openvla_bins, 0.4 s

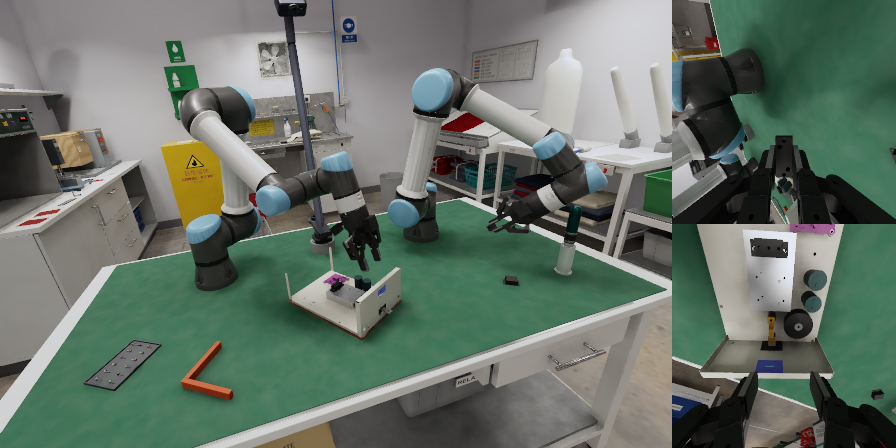R 93 96 880, 34 92 20, 61 -37 70, 57. L 527 2 1044, -59 46 66, 39 88 -27, 16. Camera 1360, -8 -92 -38

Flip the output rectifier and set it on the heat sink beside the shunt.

128 94 124 104 138 96 169 70 132 88 168 103 160 0
